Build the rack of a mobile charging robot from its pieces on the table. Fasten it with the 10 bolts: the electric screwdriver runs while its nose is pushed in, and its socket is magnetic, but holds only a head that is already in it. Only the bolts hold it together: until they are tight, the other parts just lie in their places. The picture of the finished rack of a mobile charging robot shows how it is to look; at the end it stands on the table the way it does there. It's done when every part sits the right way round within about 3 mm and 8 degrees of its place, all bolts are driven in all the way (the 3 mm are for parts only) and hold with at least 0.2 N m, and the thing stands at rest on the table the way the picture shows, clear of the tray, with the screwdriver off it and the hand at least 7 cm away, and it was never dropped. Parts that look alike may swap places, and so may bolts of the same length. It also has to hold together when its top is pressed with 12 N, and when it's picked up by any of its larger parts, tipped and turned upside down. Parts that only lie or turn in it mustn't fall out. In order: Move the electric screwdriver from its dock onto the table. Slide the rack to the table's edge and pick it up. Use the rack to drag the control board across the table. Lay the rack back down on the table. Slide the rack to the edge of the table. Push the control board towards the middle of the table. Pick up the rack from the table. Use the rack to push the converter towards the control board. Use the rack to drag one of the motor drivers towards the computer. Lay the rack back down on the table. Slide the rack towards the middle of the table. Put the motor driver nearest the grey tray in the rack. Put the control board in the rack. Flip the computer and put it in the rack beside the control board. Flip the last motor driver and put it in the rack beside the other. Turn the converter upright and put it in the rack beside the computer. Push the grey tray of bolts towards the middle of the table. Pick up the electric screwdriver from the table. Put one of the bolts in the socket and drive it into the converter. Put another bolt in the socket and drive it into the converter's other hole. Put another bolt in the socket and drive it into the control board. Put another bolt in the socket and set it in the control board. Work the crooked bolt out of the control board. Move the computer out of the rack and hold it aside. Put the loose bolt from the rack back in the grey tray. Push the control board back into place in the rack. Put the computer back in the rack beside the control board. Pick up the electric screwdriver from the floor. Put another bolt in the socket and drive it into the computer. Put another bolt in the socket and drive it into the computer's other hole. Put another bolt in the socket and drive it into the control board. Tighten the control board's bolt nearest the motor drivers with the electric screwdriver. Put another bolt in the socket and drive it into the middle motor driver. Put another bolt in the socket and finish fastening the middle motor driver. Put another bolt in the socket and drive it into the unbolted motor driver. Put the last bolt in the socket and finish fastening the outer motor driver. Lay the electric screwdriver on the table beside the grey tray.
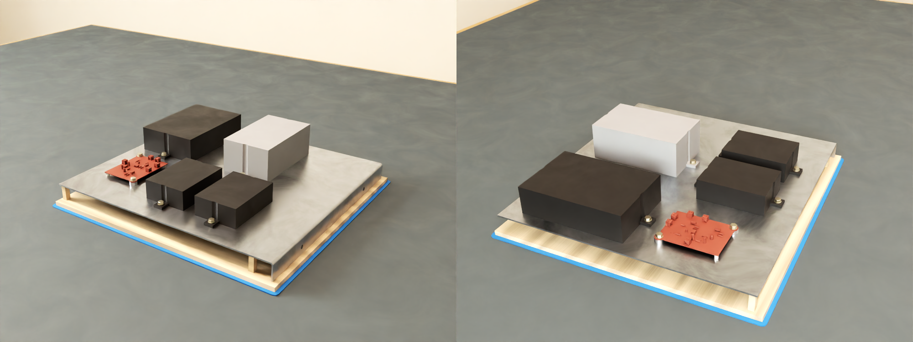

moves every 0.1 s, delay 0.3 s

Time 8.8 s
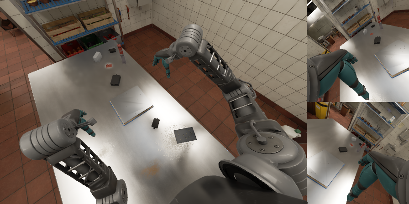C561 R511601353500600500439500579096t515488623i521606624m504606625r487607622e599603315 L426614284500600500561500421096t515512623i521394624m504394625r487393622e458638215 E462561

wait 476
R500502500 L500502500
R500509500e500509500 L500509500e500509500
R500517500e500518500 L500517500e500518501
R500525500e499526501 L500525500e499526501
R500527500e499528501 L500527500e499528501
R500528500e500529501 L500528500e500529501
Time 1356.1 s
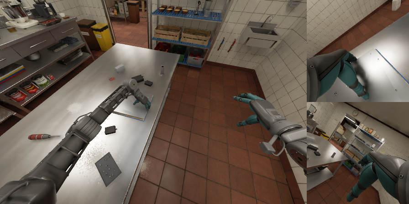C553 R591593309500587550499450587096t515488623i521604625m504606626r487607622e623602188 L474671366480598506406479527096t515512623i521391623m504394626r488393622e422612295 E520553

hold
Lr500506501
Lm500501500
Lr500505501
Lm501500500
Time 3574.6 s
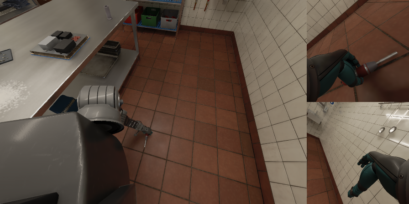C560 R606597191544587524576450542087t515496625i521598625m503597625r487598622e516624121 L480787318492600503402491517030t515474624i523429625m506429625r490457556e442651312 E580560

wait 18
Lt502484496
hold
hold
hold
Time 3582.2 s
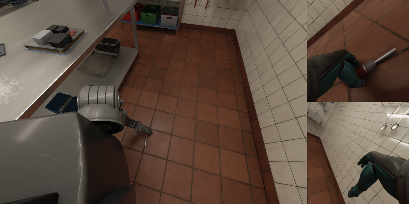C560 R611594192543587525575450543087t515496625i521598625m503597625r487598622e523621120 L483784316492600503402491515041t515481624i524425625m506425625r490459558e446647309 E580560

L498501490
L499501492
L500501496
hold
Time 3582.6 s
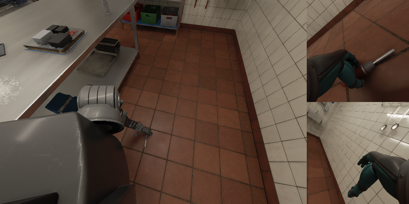C560 R611594192543587525575450543087t515496625i521598625m503597625r487598622e522621120 L483784314492600503402491515042t515482624i524425625m506424625r490460565e446648308 E580560

hold
hold
hold
hold
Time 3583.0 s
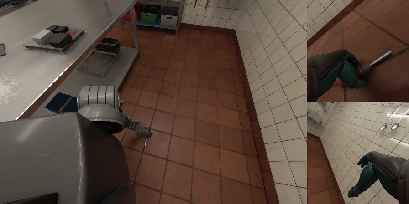C560 R611594192543587525575450543087t515496625i521598625m503597625r487598622e522621120 L483785312492600503402491515042t515482624i524425625m506424625r490460566e446648307 E580560

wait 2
Lm500501500
Lt500495500i500502500m500503499
Lt501489498i499505499m500506498r500499498
Lt501482497i499509499m500508498r500500497
Lt501486497i499508499m500507499r500500497
Lt501486497i500507499m500508498r500500497
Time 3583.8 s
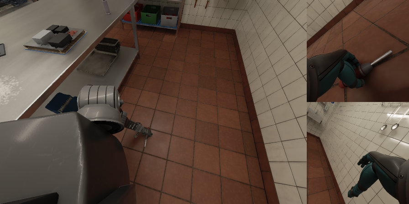C560 R611594192543587525575450543087t515496625i521598625m503597625r487598622e522621120 L483785312492600503402491515038t515479624i524426625m506426625r490460566e446648307 E580560

Lt501487497r500500497
Lt501485496i499508498m500509497r500500497
Lt501484496i499509498m499509498r500500497
Lr500499497
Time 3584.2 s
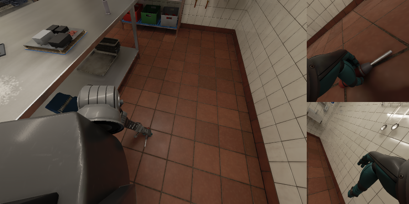C560 R611594192543587525575450543087t515496625i521598625m503597625r487598622e523621120 L483785312492600503402491515030t515474624i524429625m506429625r490460562e446648307 E580560

Li499508499
Lr500499498
Lr500499498
hold
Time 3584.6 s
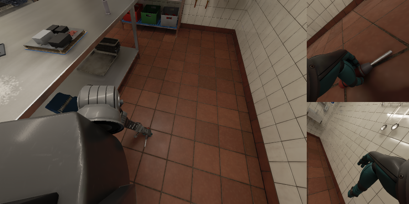C560 R611594192543587525575450543087t515496625i521598625m503597625r487598622e522621120 L483785312492600503402491515029t515475624i523430625m506430625r490459558e446648307 E580560

Lr500499499
hold
R500499500 L500499500r500499500
R500494500 L500494500e496495501
R500486500e500486500 L500486500e497486501
R500479500e499478499 L500478501e499478501
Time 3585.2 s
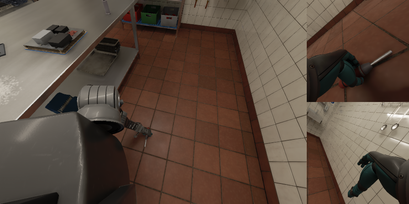C560 R611594192543587525575450543087t515496625i521598625m503597625r487598622e522621120 L483785312492600503402491515029t515475624i523430625m506430625r490457556e446648307 E580560

R500477500e499476500 L500474501e501475500
R500480500e499479500 L501477500e501478500
R500486500 L500485499m500509497e501485499
hold
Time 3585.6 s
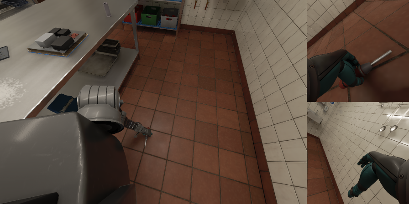C559 R615591194543587525575450543087t515496625i521598625m503597625r487598622e527620122 L486782314492600503402491515030t515475624i523430625m506430625r490457556e448646309 E580560

L500499500
hold
hold
hold
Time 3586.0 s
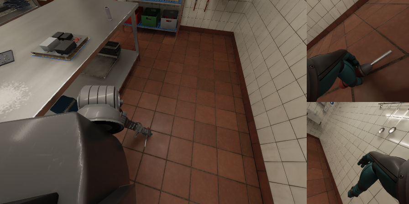C560 R611592193543587525575450543087t515496625i521598625m503597625r487598622e522620120 L483783312492600503402491515030t515475624i523430625m506430625r490457556e445646307 E580560

hold
L500499500
hold
hold
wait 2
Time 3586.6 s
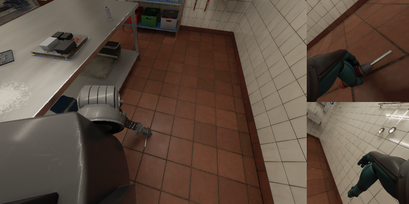C560 R611592193543587525575450543087t515496625i521598625m503597625r487598622e523619120 L483783313492600503402491515030t515475624i523430625m506430625r490457556e445646308 E580560

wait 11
Lt500484496
hold
hold
Lt501484496
hold
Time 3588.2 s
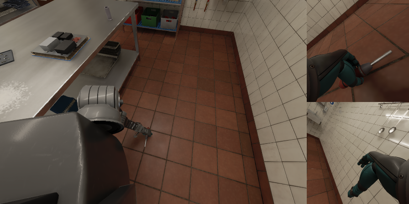C560 R611592193543587525575450543087t515496625i521598625m503597625r487598622e523619120 L483783313492600503402491515030t515475624i523430625m506430625r490457556e445646308 E580560

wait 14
Lt502484496
hold
hold
hold
hold
hold
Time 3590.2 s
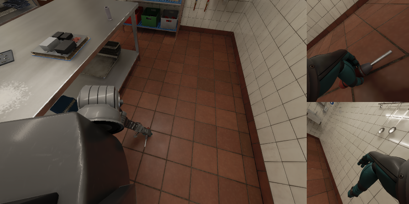C560 R611592193543587525575450543087t515496625i521598625m503597625r487598622e523619120 L483783313492600503402491515030t515475624i523430625m506430625r490457556e445646308 E580560

hold
Lt500484496
hold
hold
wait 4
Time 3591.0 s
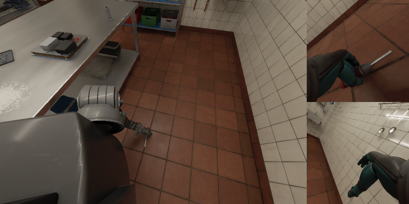C560 R611592193543587525575450543087t515496625i521598625m503597625r487598622e523619120 L483783313492600503402491515030t515475624i523430625m506430625r490457556e445646308 E580560

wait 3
R500499500 L500498500
R500495500e500495500 L500494500e500495500
R500490500e500489500 L500489501e501490500
R500485500e500484500 L501484501e502485500
R501482501e500481500 L501480500e500481500
R500477501e500477500 L500476500e500477500
R500473500e500473500 L499473500e500474500
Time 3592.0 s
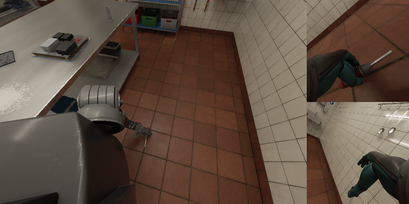C560 R611591193543587525575450543087t515496625i521598625m503597625r487598622e523619120 L483782313492600503402491515030t515475624i523430625m506430625r490457556e445645308 E580560

R500470500e500470499 L500469500e501470500
R500467500e499466500 L500466500e502466500
R500465500e498463501 L500462500e507462498
R500462500e496460503 L499460500e512458496
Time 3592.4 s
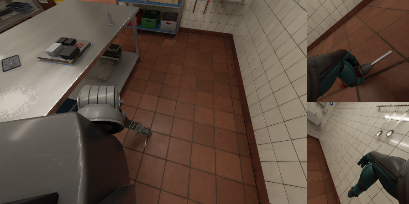C560 R610591191543587525576450542087t515496625i521598625m503597625r487598622e521619119 L483782312492600503402492516030t515475624i523430625m506430625r490457556e444646307 E580560

R500461500e493457504 L499457501e520454494
R500460501e490455506 L499455500e528450492
R501460501e487453508 L499454500e536446489
R501460500e484452510 L499455500e545444485
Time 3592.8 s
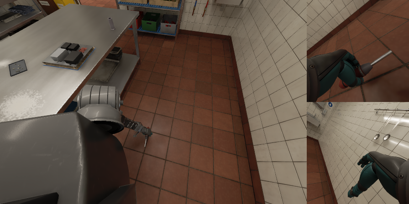C560 R614587192543587525575450543087t515496625i521598625m503597625r487598622e528616119 L486779313492600502402492516030t515475624i523430625m506430625r490457556e441644310 E580560

R500460500e481452512 L499455500e553442481
R500462501e478453514 L498456499e559441479
R500464501e475454516 L497458499t501484496e566440476
R501467501e473457518 L497461500e571441474
